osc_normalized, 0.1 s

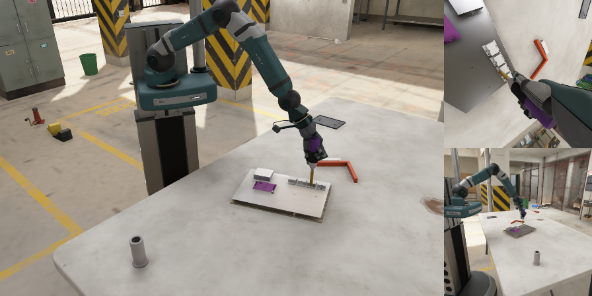R 553 449 157, 85 3 -53, -40 69 -60, 0, tips 71 93 78, 22 49 85, 5 41 72. Base. Camera 1520 -132 815, -85 21 -48, 26 96 -4

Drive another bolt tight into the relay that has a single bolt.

[-0.001, 0.003, -0.003, 0.000, 0.000, 0.000, 1.00, 0.000, 0.000, 0.000, 0.000, 0.000, 0.000, 0.000, 0.000, 0.000, 0.000, 0.000, 0.000]
